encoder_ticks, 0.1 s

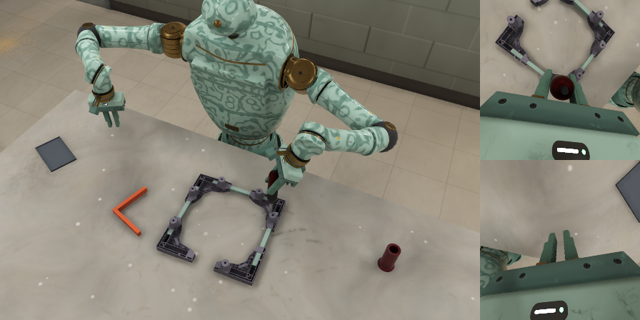R joints 100 75 -78 127 -127 119 -19, 427 -329 122, 0 0 -100, 50 -86 -1, 15. L joints 62 72 -27 122 130 -105 17, 481 290 176, 24 -41 -88, -86 -50 0, 32. Torso joints 185. Base. Camera 1201 548 1134, -60 -30 -74, -44 90 0
3190,2901,1163,3489,604,3397,1835,15,2755,2862,1736,3433,3529,857,2246,32,185,0,0,2048

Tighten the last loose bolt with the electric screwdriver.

3190,2901,1163,3489,604,3397,1835,15,2761,2860,1732,3431,3533,851,2250,22,185,0,0,2048
